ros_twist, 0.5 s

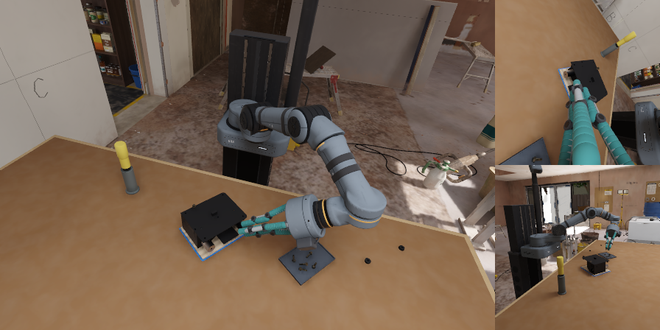R 574 151 138, 2 -81 -58, -6 -58 81, 15. Base. Camera 999 224 704, -76 -16 -63, -26 96 8

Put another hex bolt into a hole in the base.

twist: {linear: {x: -0.028, y: -0.062, z: 0.013}, angular: {x: -0.27, y: -0.56, z: -0.33}}
gripper: {position: 0.010}
cmd_vel: {linear: {x: 0.000, y: 0.000}, angular: {z: 0.000}}
